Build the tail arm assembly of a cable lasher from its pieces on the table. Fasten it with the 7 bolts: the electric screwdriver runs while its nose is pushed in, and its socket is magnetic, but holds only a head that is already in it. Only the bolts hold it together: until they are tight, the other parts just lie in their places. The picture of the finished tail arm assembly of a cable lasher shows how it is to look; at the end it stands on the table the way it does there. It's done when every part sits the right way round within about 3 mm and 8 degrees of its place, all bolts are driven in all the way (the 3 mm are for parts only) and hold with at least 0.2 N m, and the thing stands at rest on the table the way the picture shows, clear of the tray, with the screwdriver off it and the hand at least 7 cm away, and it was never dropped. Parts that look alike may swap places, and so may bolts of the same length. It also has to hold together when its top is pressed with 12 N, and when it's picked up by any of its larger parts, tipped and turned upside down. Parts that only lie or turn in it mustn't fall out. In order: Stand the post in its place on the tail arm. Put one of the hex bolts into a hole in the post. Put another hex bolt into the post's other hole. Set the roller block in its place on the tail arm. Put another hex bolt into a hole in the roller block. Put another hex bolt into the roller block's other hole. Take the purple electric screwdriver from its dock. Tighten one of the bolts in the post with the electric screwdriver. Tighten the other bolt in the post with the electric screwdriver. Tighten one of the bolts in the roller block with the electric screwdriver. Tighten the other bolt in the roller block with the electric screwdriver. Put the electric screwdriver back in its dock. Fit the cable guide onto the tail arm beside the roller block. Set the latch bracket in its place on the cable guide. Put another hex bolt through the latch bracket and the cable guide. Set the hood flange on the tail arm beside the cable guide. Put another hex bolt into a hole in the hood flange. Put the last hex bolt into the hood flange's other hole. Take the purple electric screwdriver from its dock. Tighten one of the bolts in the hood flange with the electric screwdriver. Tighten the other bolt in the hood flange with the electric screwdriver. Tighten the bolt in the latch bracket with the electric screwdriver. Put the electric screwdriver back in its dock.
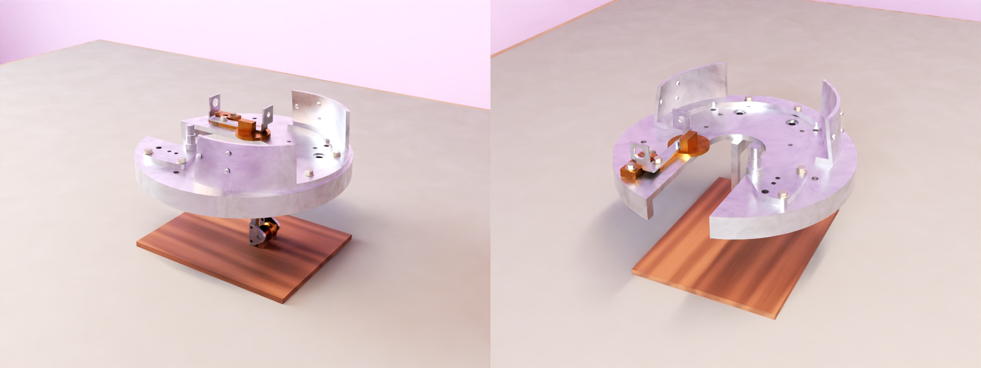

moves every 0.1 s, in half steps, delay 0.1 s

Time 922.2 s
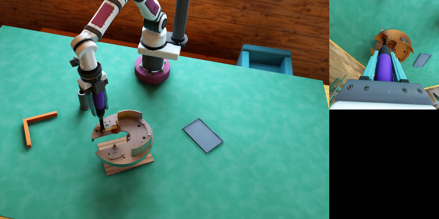C551 R461702413510599489576500565035

R502502496
hold
hold
hold
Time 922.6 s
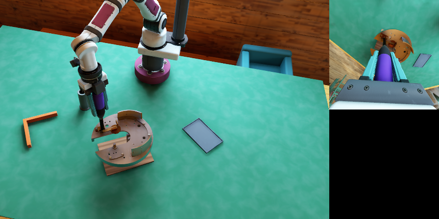C551 R461702413510599489576500565035

hold
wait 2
R502504496
R502506496
R502506496
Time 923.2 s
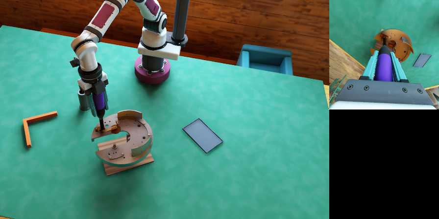C551 R461703413510599489576500565035

R500506497
R500506497
R501506494
R503504498
